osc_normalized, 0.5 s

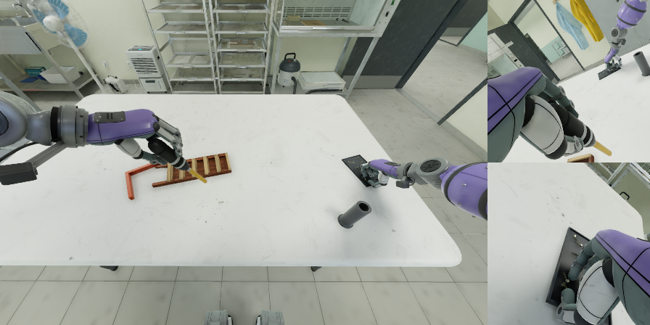R 530 -494 761, 4 1 -100, 98 19 4, 6, tips 17 32 106, 18 62 108, 6 44 74, -10 40 66. L 407 162 1046, 18 -33 -93, -45 81 -37, 22, tips 15 -24 125, 24 -62 125, 6 -61 126, -10 -43 56. Base. Head 0 50. Camera 163 1 1308, 64 0 -77, 0 -100 0

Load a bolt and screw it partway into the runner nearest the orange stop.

[0.000, 0.000, 0.000, 0.000, 0.000, 0.000, 0.99, 0.000, 0.037, -0.009, 0.003, -0.043, -0.001, 0.000, 0.000, 0.000, 0.000, 0.000, 0.000, 0.000, 0.000, 0.000, 0.000, 0.000, 0.000, 0.85, 0.000, 0.000, 0.000, 0.000, 0.000, 0.000, 0.000, 0.000, 0.000, 0.000, 0.000, 0.000, 0.000, 0.000, 0.000, 0.000, 0.000]
